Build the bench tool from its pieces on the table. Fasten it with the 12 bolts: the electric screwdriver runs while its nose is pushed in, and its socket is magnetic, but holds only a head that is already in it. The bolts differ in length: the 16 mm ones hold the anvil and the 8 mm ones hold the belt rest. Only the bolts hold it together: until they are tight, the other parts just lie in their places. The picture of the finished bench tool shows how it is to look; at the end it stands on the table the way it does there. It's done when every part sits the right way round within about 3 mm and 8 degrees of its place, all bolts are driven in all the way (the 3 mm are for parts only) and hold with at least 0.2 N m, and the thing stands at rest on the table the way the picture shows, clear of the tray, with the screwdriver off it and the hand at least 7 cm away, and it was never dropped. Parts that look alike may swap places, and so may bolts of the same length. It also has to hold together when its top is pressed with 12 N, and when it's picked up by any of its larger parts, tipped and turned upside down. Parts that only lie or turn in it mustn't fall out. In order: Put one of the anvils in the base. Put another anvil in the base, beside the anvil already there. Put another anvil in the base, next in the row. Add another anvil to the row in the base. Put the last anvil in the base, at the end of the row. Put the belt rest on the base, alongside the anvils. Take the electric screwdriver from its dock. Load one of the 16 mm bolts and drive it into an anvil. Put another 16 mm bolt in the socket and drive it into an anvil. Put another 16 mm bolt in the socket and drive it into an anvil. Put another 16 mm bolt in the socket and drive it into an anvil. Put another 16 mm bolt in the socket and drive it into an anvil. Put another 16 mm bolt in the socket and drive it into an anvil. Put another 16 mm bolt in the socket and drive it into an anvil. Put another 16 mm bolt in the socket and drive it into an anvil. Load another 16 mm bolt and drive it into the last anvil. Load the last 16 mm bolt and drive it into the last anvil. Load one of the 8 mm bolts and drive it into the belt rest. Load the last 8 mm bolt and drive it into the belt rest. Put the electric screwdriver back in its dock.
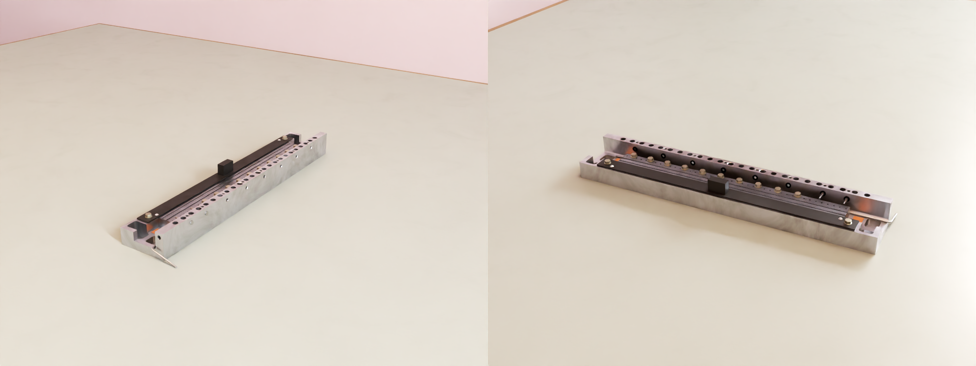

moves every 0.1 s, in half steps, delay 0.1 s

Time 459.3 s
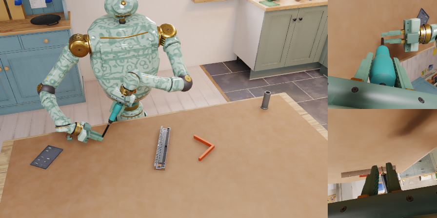C537 R415765542577561520475501597011e335719592 L435727548452587487412453513037e525703580

L502498501
R493494496 L505488503
R483488493498498501500e494494500 L514476504
R467486493487490503500 L537470501501500496500
R452488495474480504504 L563474498503500488500e538468496
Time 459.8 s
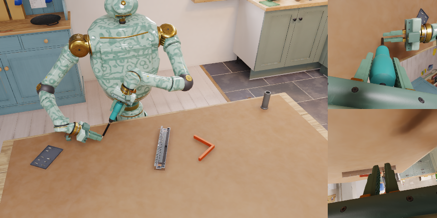C537 R412764541576562519474501597011e334718592 L436725548452587487412453513037e526702580

R441494497461468508500 L587484492505500481500
R436502498449456511500 L605494486507500475500
R435504497445448512500 L616498485508500471500
R435504497447444513500e486486515 L618500484508500469500e551452509
R434504499451444514500 L615494481508500471500
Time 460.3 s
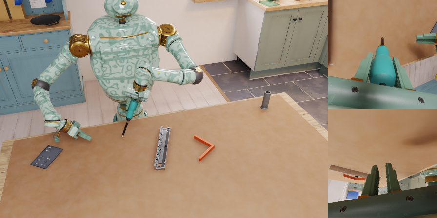C537 R397763540565574517444532576015e328712594 L460722545469595492405470511037e540691580

R432504499453442514503 L613492480508500471500
R432502499455438515500 L613494480508500469500
R432502501459438516496e486486515 L611498480506500470500e530466512
R432502501462436517500 L578512487503500480500
R435502502464434517500 L536528495503500490500
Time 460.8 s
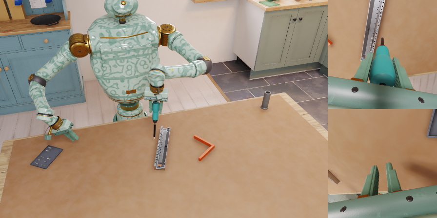C537 R378764539546588512412544516014e324708599 L490721540496600499401496509037e550679583

R434502501468432518500e492492516 L513530499
R434504501472432520500 L504522501501500498500
R434502501474432520500 L501510502
R433500497476430521504 L499502502
R431500496479428523500e494496513
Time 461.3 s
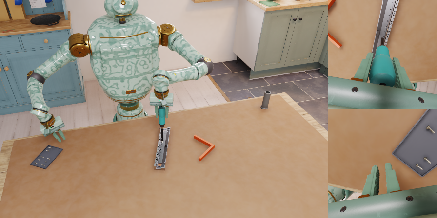C537 R360764539524597507418524449014e321705603 L495728539500600500400500509037e551682585

R430502498483430525500
R436512498488436522500
R445522496493444519500e508512510
R468528498497466512500
R490526499498488506503
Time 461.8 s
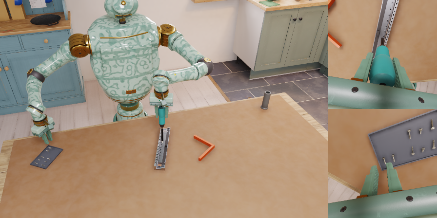C537 R343767538502600501462502408018e321705607 L495728539500600500400500509037e551682585

R499518502
R501506502500502500495
hold
hold
hold
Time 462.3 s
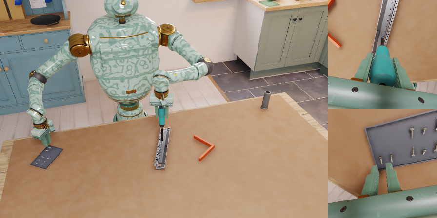C537 R341771538500600501466501406016e322707607 L495728539500600500400500509037e551682585

hold
hold
hold
hold
hold
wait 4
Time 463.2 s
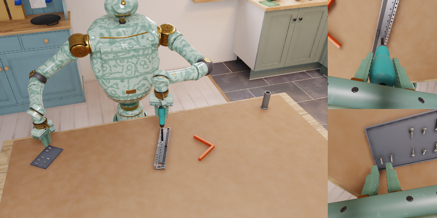C537 R341771538500600501466501406016e322707607 L495728539500600500400500509037e551682585

hold
hold
hold
hold
hold
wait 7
